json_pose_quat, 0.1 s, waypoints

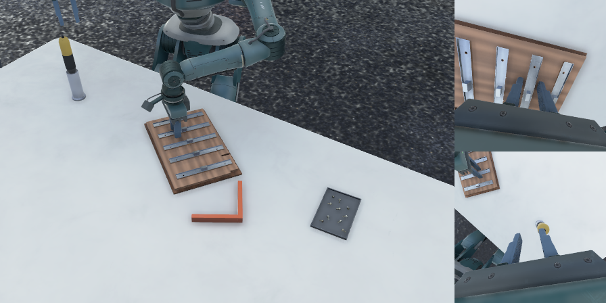R 383 -252 1042, 23 20 -95, 64 -77 -1, 36. L 496 126 788, -3 -3 -100, -78 -63 4, 30. Base. Camera 1463 584 1692, -70 -21 -68, -29 96 1
{"right": {"position": [0.383, -0.252, 1.042], "rotation": [0.055, -0.929, -0.336, -0.143], "gripper": 0.036}, "left": {"position": [0.496, 0.126, 0.788], "rotation": [0.018, 0.903, -0.430, -0.006], "gripper": 0.030}, "base": [0.000, 0.000, 0.000]}

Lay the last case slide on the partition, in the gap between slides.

{"right": {"position": [0.386, -0.254, 1.042], "rotation": [0.051, -0.934, -0.328, -0.129]}, "left": {"position": [0.497, 0.127, 0.800], "rotation": [0.013, 0.903, -0.430, -0.004]}, "base": [0.001, 0.000, 0.000]}
